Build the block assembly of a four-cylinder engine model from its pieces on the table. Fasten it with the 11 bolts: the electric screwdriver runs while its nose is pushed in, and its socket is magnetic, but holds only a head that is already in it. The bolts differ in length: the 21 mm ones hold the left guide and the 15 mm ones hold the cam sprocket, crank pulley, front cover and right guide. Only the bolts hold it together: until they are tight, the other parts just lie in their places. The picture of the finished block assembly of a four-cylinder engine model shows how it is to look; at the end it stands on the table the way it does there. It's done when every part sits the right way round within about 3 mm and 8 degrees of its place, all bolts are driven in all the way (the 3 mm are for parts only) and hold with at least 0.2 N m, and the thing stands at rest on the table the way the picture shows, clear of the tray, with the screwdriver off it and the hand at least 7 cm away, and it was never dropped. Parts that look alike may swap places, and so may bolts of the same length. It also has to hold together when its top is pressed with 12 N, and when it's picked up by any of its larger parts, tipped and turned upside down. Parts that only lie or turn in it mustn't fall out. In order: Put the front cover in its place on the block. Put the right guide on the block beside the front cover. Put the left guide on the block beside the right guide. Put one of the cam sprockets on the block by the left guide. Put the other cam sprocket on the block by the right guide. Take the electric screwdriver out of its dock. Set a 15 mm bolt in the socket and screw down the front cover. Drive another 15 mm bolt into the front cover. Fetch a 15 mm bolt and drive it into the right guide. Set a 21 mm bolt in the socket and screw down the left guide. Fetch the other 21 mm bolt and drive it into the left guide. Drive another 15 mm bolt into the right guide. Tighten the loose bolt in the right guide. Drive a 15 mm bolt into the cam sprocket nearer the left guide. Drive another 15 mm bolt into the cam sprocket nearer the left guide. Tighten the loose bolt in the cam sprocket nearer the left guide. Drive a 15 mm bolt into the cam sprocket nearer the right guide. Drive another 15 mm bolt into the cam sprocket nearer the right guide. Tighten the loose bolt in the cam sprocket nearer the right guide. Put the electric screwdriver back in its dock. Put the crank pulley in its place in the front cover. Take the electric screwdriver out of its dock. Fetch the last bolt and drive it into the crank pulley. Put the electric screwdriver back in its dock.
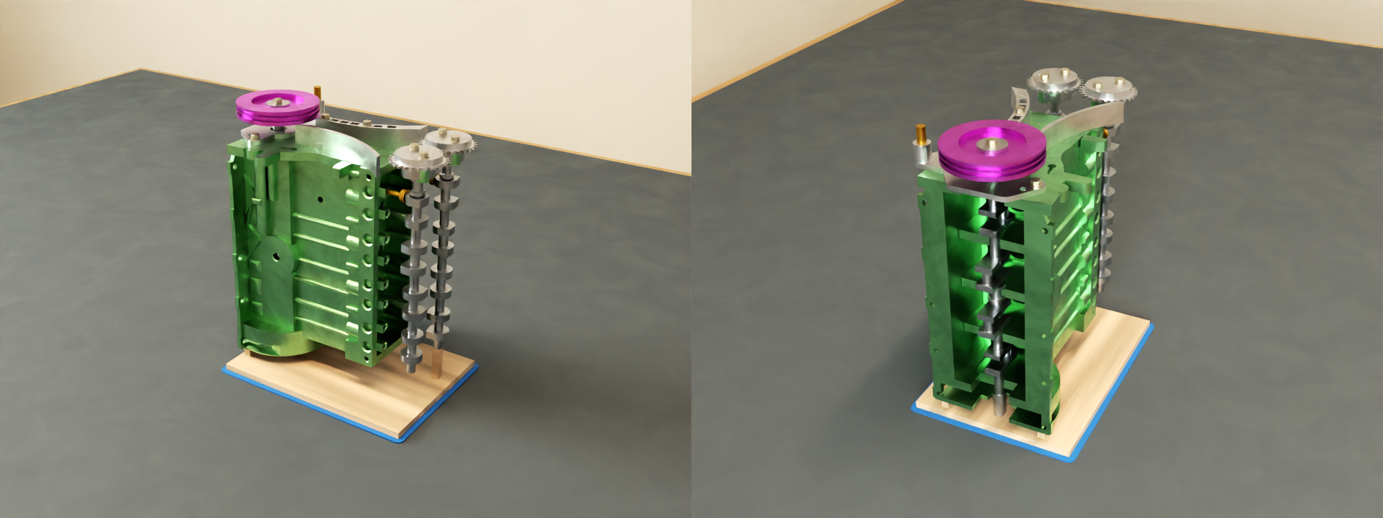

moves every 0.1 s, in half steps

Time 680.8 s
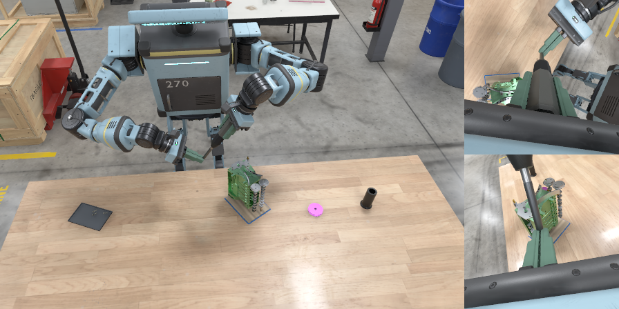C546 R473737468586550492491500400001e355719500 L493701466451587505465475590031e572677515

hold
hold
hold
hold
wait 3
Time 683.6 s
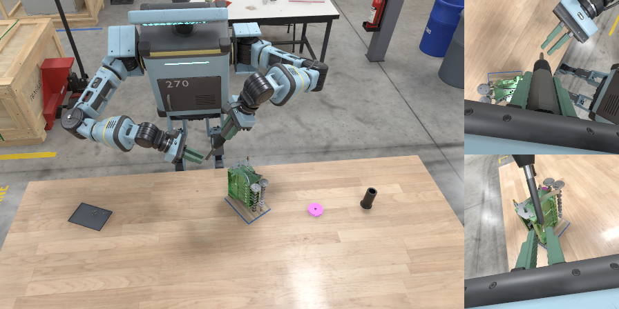C546 R472736468586550492490501400015e354719501 L495701465454589504464477590031e572676516

R459498500513510504500 L564496475499500475500
R442510495524520509500 L579494467497500468500
R433522490534530513500 L588494464497500465500
R423538486543538515500 L591494464496498463500
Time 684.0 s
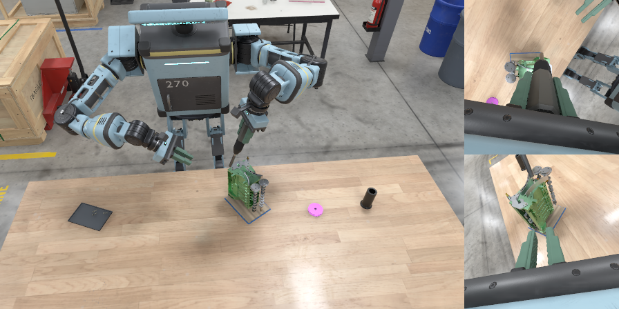C546 R461738467582557489476516404015e346716504 L511701459475597503460487591031e571671515

R420548483550544516500 L585496467496498466500
R417550483552548518500 L572502472497500470500
R416548485549552518500 L554512479498500476500
R416546485546554518500 L533520487497500486500
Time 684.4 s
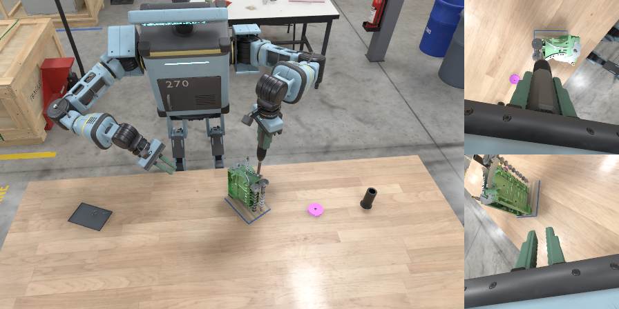C546 R445747464571569487447540425015e338714510 L526701453495600501458497591031e569669515

R415546486546556518500 L518522492498500493500
R416548488545558517500e478484515 L508518497
R417550489542560517500 L501512499e501498501
R417546489539560517500
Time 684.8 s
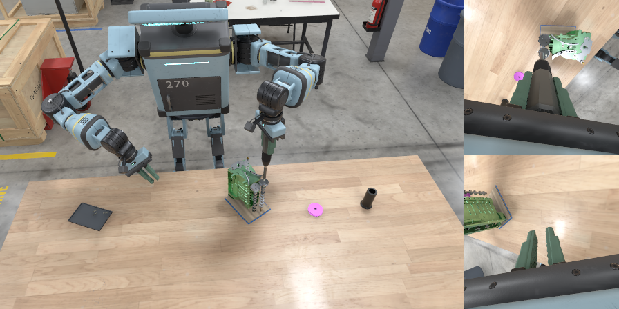C546 R425759461553584485416549478015e333711514 L530706452500600500458500591031e570670515

R419546488536562517500
R420546486533562517500
R422546487530564517500
R422544487528564517500
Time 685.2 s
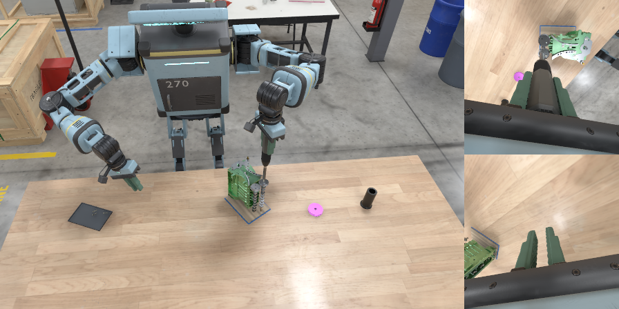C546 R408769458535593488412537530015e331711516 L529706452500600500458500591031e570669515

R417544489526564516500
R417540489523566516500
R420540489522566518500
R420542489521568519500
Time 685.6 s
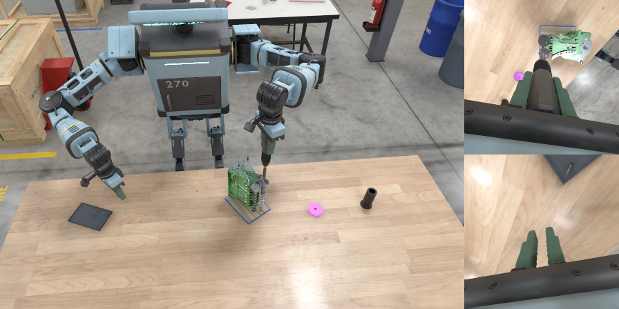C546 R390778456518598492436518574015e330712517 L529706452500600500458500591031e570669515

R423540489518566519500e505502494
R429536491513560518500
R445528492510548515500
R462522497508534512500
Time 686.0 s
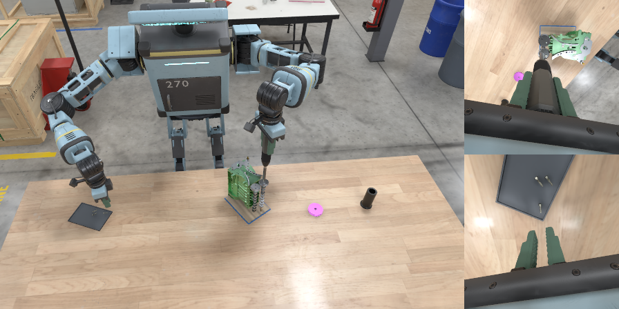C546 R375786453503600499473502596015e331713516 L529706452500600500458500591031e570669515

R477512498505522507500
hold
hold
R500500500
hold
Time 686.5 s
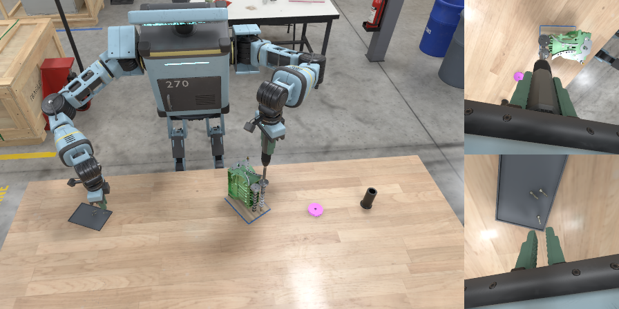C546 R372787453500600501482499598015e332714516 L529706452500600500458500591031e570669515

hold
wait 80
R500500500500500500494
R500506500 L501500501
R500514500500502500500 L501502501
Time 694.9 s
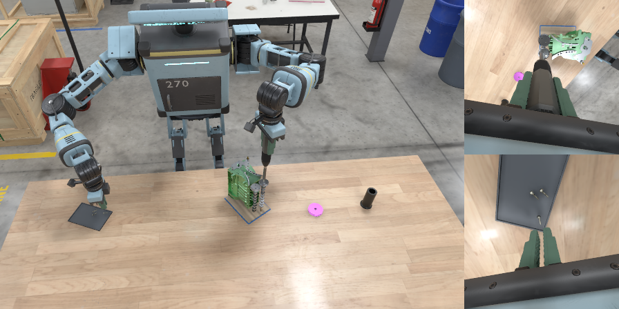C546 R372788453500600501482499598008e332714516 L530707452500600500458500591031e570669515

R500528497 L503506500
R500538494499504499500 L503510500
R498536496 L503512500
R499530499 L501510501
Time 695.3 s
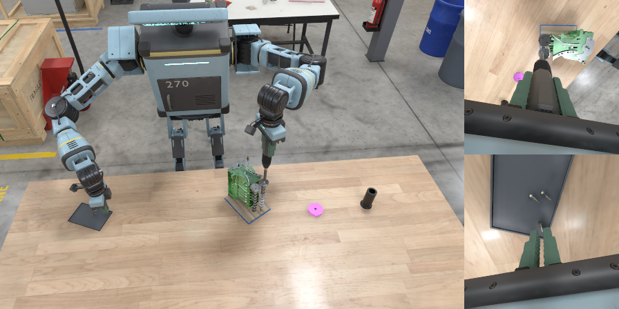C546 R372795452501600501484500599008e334717516 L530709452500600500458500591031e571671515

R499520499500500500503 L501506501
R500512500500500500503 L501502499
R500506500500500500497
hold
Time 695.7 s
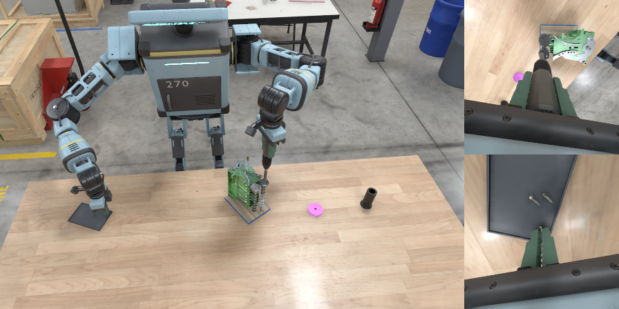C546 R372798452501600501484499599004e335718515 L530710451500600500458500591031e571671515

R497500500 L500498500
R494500500
R491500498
R490500499
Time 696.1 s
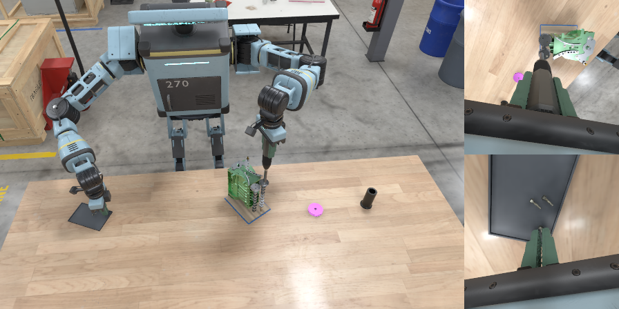C546 R371798452501600501484499599004e334718515 L530710452500600500458500591031e571671515

R489500498
R489500498
R490500499
hold
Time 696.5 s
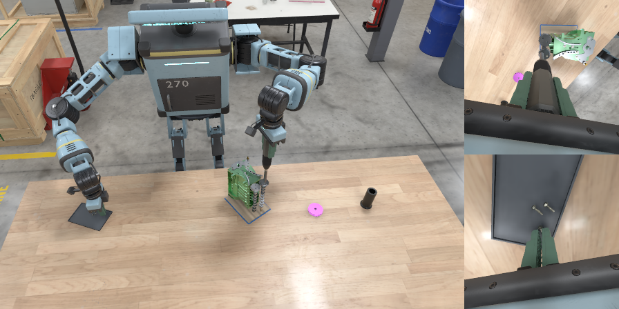C546 R368798452501600501484500599004e334718516 L530710451500600500458500591031e571671515

hold
R500502500
R500504500
R500506500
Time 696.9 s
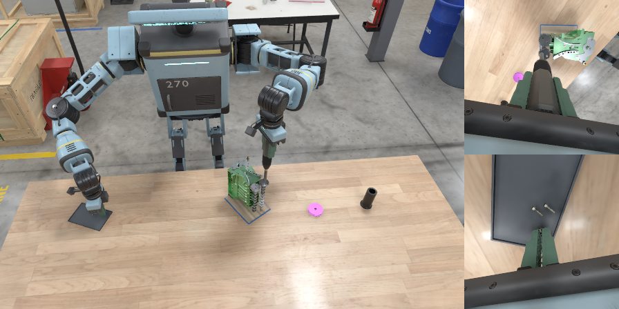C546 R368798452501600501484500599004e334718516 L530710451500600500458500591031e571671515

hold
R500504500
hold
hold
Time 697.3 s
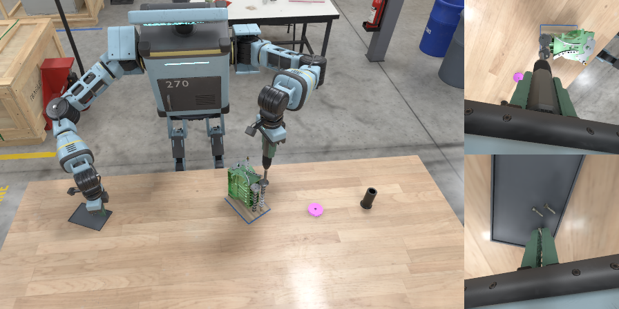C546 R368799451501600501484500599004e334718516 L530710452500600500458500591031e571671515

hold
hold
hold
hold
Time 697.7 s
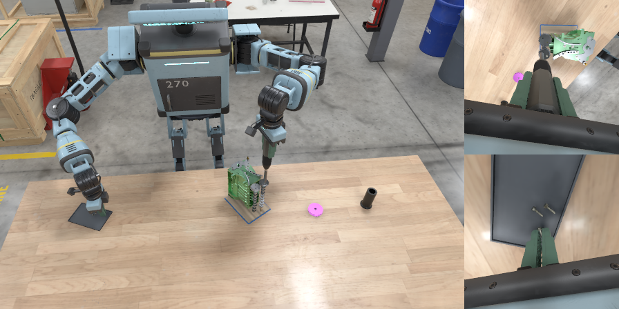C546 R368799451501600501484500599004e334718516 L530710452500600500458500591031e571671515

hold
hold
hold
hold
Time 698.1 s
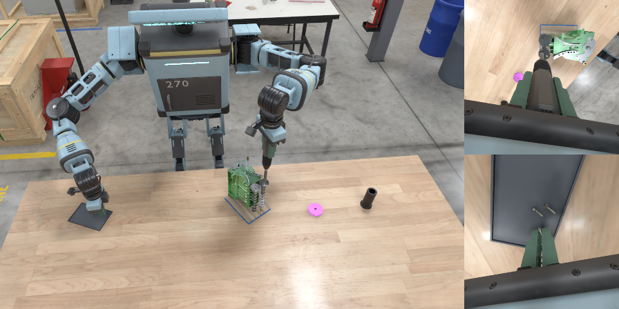C546 R368799451501600501484500599004e334718516 L530710452500600500458500591031e571671515

hold
hold
hold
hold
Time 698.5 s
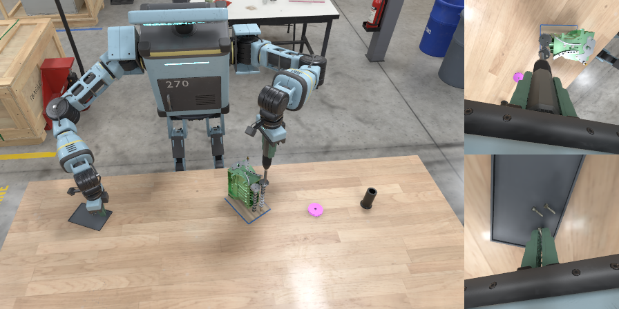C546 R368799451501600501484500599004e334718516 L530710452500600500458500591031e571671515

hold
hold
hold
R500502500500500500495
